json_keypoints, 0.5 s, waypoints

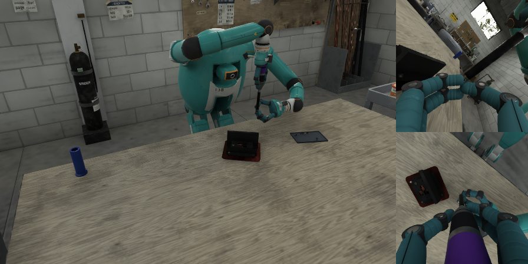R 441 -2 270, -4 1 -100, -61 79 3, 21, tips 0 -20 145, 12 16 146, -12 20 145. L 436 -3 130, -3 -100 3, -68 4 73, 0, tips 0 6 129, 12 -6 130, -12 -4 130. Base. Camera 1411 -722 664, -81 35 -47, 41 91 -3
{"right": {"points": [445.5, -2.6, 390.3, 453.2, -17.6, 269.7, 428.4, 14.4, 271.0], "thumb": [0.0, -19.8, 144.9], "index": [11.5, 16.0, 145.6], "middle": [-11.5, 19.8, 145.3]}, "left": {"points": [439.6, 117.0, 126.5, 428.9, -2.5, 137.4, 442.5, -3.3, 122.7], "thumb": [0.0, 5.9, 128.9], "index": [11.5, -5.6, 129.7], "middle": [-11.5, -4.4, 129.5]}, "base": [0.0, 0.0, 0.000]}

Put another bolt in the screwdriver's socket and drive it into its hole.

{"right": {"points": [445.6, -2.2, 391.0, 449.2, -11.7, 270.7, 432.3, 7.7, 271.4], "thumb": [0.0, 7.9, 131.6], "index": [11.5, -4.0, 136.6], "middle": [-11.5, -6.3, 133.2]}, "left": {"points": [439.3, 116.9, 127.2, 428.7, -2.5, 138.1, 442.3, -3.4, 123.5], "thumb": [0.0, 5.8, 129.5], "index": [11.5, -3.4, 127.7], "middle": [-11.5, -4.1, 128.8]}}
